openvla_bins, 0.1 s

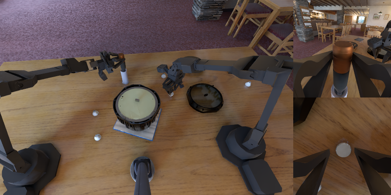R 148 -38 790, 1 59 81, -70 58 -42, 46. L -135 -217 743, 88 -31 37, 47 71 -53, 31. Head -6 54. Camera 659, 0 -59 -81

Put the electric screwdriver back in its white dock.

128 128 128 128 128 128 178 127 129 131 128 128 128 99 128 128
